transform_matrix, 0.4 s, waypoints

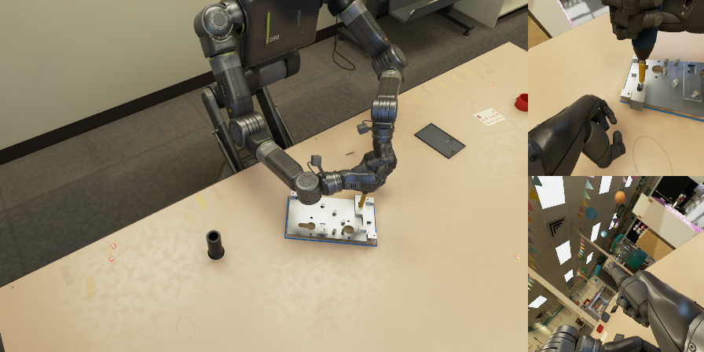R 603 -31 217, -23 97 12, 97 21 15, 0, tips 67 94 79, 21 35 72, 5 30 67, -11 26 62, -27 39 74. L 541 8 42, -24 -29 -93, -97 -3 26, 5, tips 17 -32 107, 18 -62 108, 6 -43 74, -10 -40 66, -21 -39 59. Base. Camera 1072 -720 1057, -54 35 -77, 54 84 0
right matrix: -0.123 0.966 -0.226 0.603 -0.154 0.206 0.966 -0.031 0.980 0.153 0.124 0.217; gripper: 0.000; thumb: 0.067 0.094 0.079; index: 0.021 0.035 0.072; middle: 0.005 0.030 0.067; ring: -0.011 0.026 0.062; little: -0.027 0.039 0.074
left matrix: 0.104 -0.966 -0.239 0.541 -0.958 -0.033 -0.286 0.008 0.269 0.258 -0.928 0.042; gripper: 0.005; thumb: 0.017 -0.032 0.107; index: 0.018 -0.062 0.108; middle: 0.006 -0.043 0.074; ring: -0.010 -0.040 0.066; little: -0.021 -0.039 0.059
base: 0.000 0.000 0.000

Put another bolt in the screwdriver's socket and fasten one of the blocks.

right matrix: -0.168 0.849 -0.502 0.508 -0.359 0.422 0.833 -0.002 0.918 0.320 0.234 0.275; thumb: 0.064 0.096 0.080; index: 0.022 0.035 0.068; middle: 0.005 0.032 0.060; ring: -0.012 0.028 0.057; little: -0.028 0.039 0.071
left matrix: 0.085 -0.979 -0.187 0.546 -0.974 -0.042 -0.223 0.148 0.210 0.201 -0.957 0.046; index: 0.018 -0.061 0.108; ring: -0.010 -0.041 0.066
